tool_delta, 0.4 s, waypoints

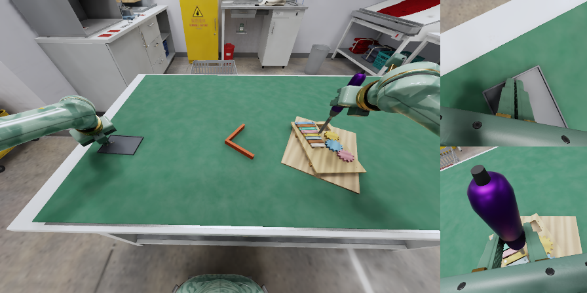R 397 277 421, 19 64 75, 97 0 -25, 31. L -464 438 396, -32 90 28, 67 0 74, 2. Base. Head 0 50. Camera 456, 0 76 65, 100 0 0

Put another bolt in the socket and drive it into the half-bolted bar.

R500500499500500500470 L500500501500500500498 B500500500
